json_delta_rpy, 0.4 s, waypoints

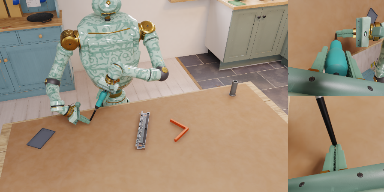R 364 -217 63, 1 70 -71, 100 0 0, 2. L 363 -116 213, 1 -50 -87, -35 -82 46, 37. Base. Camera 1577 -175 1108, -78 20 -60, 26 97 -1

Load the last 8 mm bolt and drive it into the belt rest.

{"right": {"position": {"x": 0.0, "y": 0.5, "z": -0.7}, "rotation": {"roll": -0.2, "pitch": 0.0, "yaw": -0.1}, "grip": 0.03}, "left": {"position": {"x": 1.0, "y": 0.0, "z": 1.9}, "rotation": {"roll": -0.4, "pitch": 0.2, "yaw": -0.1}, "grip": 0.25}, "base": {"forward": 0.1, "left": -0.4, "turn_left": 0.0}}
